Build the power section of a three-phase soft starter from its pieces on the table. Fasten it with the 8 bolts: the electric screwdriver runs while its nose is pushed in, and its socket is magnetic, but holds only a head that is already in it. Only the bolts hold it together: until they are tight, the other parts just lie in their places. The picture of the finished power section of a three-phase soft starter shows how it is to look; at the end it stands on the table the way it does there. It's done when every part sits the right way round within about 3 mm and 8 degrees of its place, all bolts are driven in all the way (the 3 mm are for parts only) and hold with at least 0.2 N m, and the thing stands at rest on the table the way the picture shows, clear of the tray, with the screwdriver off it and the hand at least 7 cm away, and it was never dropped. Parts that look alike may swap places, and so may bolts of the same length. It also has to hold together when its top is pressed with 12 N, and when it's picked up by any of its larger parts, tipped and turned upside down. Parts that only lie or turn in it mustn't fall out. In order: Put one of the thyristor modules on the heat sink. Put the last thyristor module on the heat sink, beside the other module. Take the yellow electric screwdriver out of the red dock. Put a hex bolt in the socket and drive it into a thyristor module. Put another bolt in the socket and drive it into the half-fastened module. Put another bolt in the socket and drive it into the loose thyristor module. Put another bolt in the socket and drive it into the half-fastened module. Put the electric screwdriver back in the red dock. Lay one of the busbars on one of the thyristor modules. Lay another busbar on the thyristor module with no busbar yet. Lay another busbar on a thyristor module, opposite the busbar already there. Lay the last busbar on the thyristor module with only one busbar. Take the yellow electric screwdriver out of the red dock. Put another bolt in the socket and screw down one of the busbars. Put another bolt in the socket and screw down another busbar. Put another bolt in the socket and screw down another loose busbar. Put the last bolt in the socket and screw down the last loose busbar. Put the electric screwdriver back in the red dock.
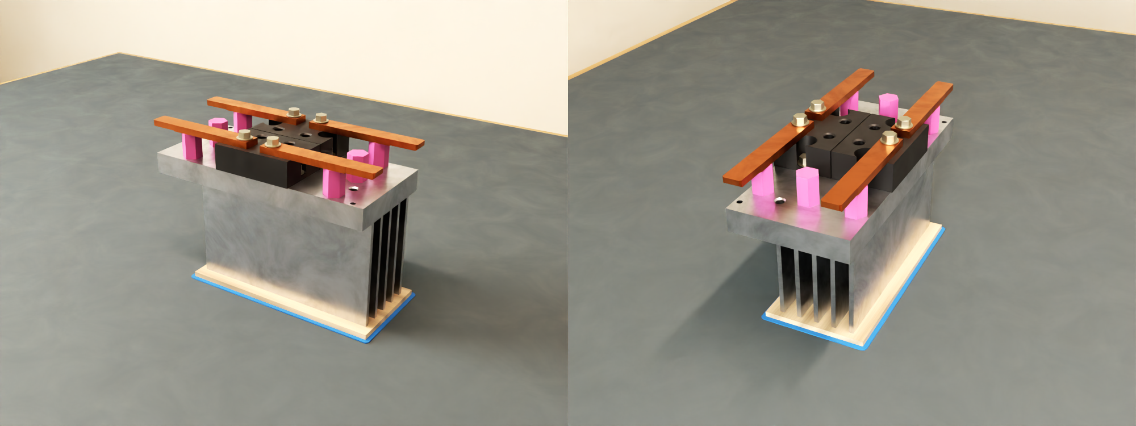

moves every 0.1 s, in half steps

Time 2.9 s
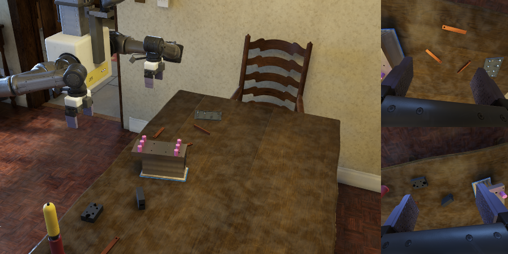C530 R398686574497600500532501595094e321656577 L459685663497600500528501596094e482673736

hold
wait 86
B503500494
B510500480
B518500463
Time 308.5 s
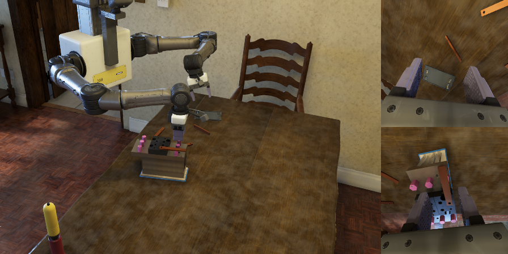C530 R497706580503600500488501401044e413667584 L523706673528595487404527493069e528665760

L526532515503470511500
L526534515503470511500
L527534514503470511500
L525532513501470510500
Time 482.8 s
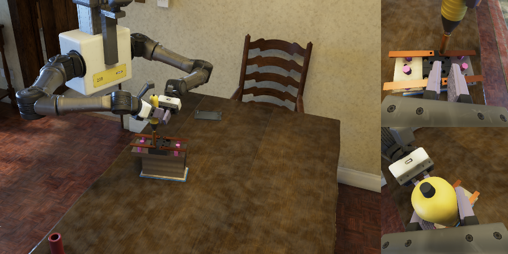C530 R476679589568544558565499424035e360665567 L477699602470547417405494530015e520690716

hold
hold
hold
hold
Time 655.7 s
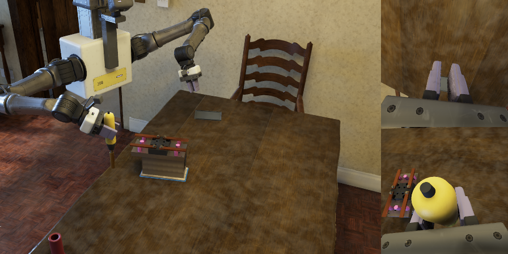C530 R441674536590544499500499400035e326666574 L513695668531591471411538524015e520636760

R459512424499522502500
R463510429499520502500e490498506
R462508431500520500500
R459508424498524499500
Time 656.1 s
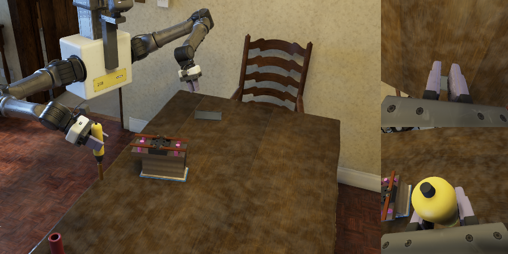C530 R433676521588545486485499401035e324666575 L513695668531591472411538524015e520636760

R456512422500524500500
R462512431500520500500
R463508434500520500500
R461508425500522500500
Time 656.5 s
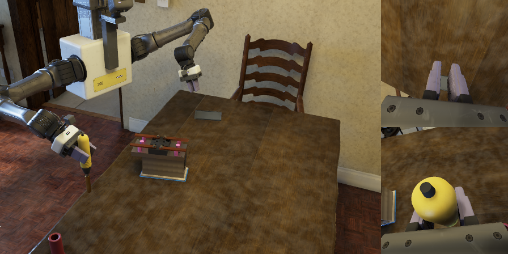C530 R425679506585545473470499405035e323667575 L513695668531591471411538524015e520636760

R457510420500524500500
R461510428498522499500
R463510434498520499500e512494496
R461510428499520502500
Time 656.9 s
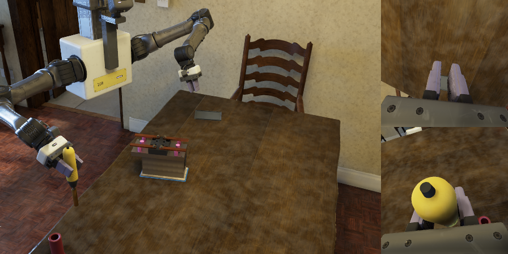C530 R416682490580544460456498410035e325668574 L513695668531591472411538524015e520636760

R456508418500524500500
R450512412500526500500
R452516417500526500500
R461518432500520500500
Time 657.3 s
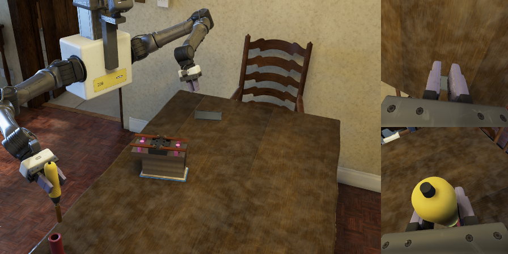C530 R407684475573545448443498418035e332668572 L513695668531591471411538524015e520636760

R474518454500514500500
R486522473500508500500
R492524486499506502500
R497526493
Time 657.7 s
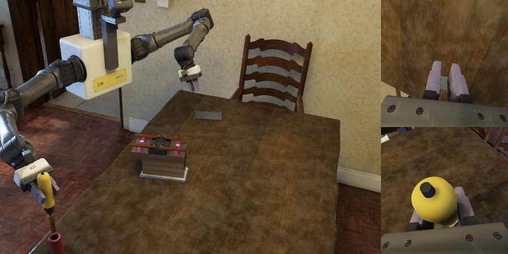C530 R403689468569545443437498422035e336670570 L513695668531591471411538524015e520636760

R499526497
R498526499
R500526500
R499524502
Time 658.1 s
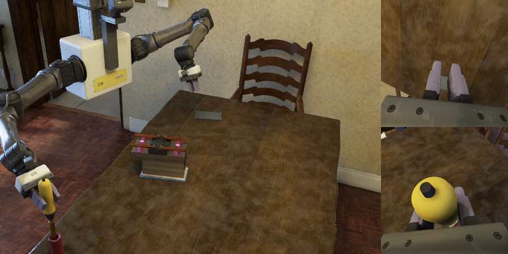C530 R403695468569545443437498423035e336672570 L513695668531591471411538524015e520636760

R500518500
R498508499
hold
hold
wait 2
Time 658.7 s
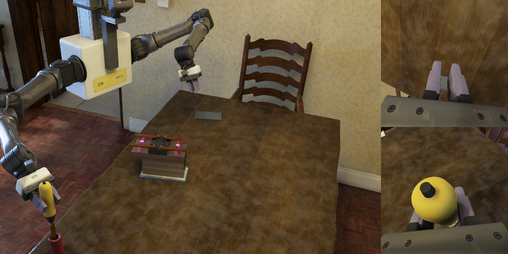C530 R403697468569545443437498423035e336673570 L513695668531591471411538524015e520636760

R500504500
R498518499
R498534499
R498546499
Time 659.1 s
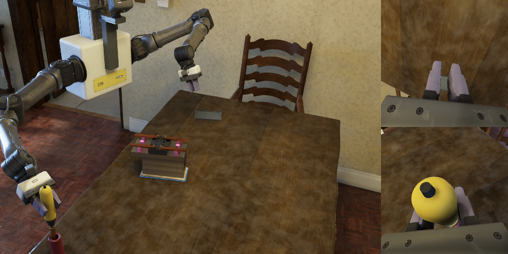C530 R403702468569545443437498423035e336675570 L513695668531591471411538524015e520636760

R501550498
R500552500
R500546500
R498534499
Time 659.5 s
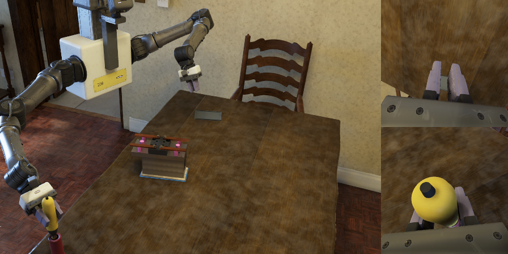C530 R403713468569545443437498423035e337680570 L513695668531591472411538524015e520636760

R501522498
R501516498
R500514500
R498512499
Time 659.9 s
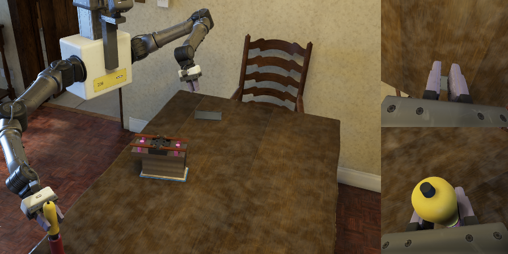C530 R403716468569545443437498423035e338682570 L513695668531591471411538524015e520636760

R498508499
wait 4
R498500499
L500500500
hold
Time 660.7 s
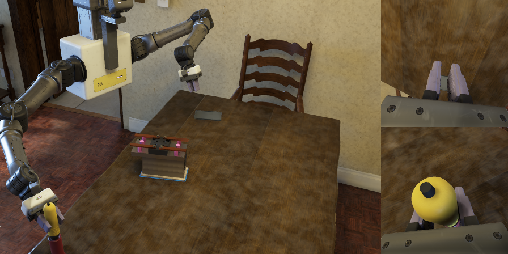C530 R403718468569545443437498423035e338683570 L513695668531591471411538524015e520636760

hold
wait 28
R498500499500500500535
hold
hold
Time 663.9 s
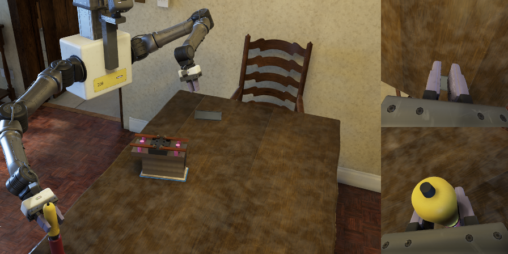C530 R403718467569544443437499423035e338683570 L513695668531591471411538524015e520636760

hold
hold
hold
hold
